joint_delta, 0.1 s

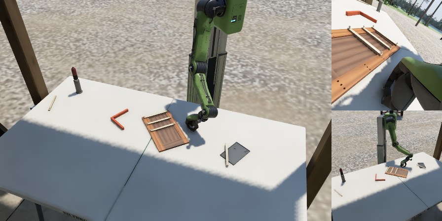R joints 15 19 53 -102 160, 337 -404 -2, 3 -12 -99, -98 -20 -1, 0, tips 18 40 106, 19 51 108, 7 43 69, -10 41 61. Torso joints 834. Base. Camera 1364 -1079 1197, -68 34 -65, 45 89 -1

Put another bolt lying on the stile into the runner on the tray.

R502499495503500501t500503499i500498499m500500500r500500500 B500500500
